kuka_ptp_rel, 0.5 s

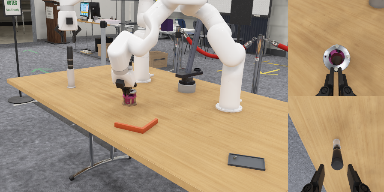R joints -5 -7 -10 117 -1 70 91, 486 -452 276, 0 1 -100, -96 28 0, 50. L joints -117 -38 133 104 57 85 26, 446 22 89, -48 -38 -79, -57 82 -4, 8. Camera 1348 1200 510, -62 -73 -29, -76 65 2

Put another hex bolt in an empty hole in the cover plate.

L: GRIP(23.4)
